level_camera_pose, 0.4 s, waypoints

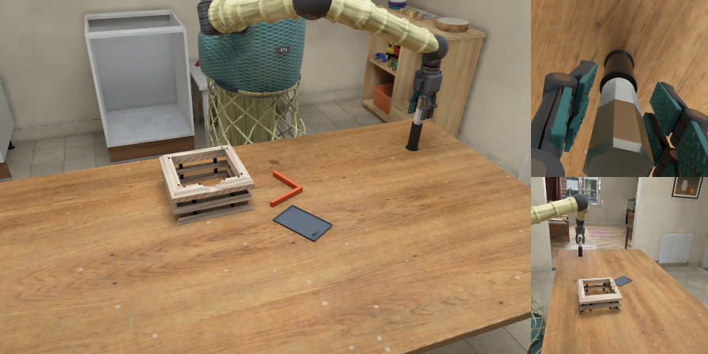R 571 665 1490, 0 100 1, 48 1 -88, 49. Base. Camera 816, 1 54 84, 100 -1 0
R643666623500600501548501412049 B500500500

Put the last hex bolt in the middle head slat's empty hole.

R642642621500600501548501412050
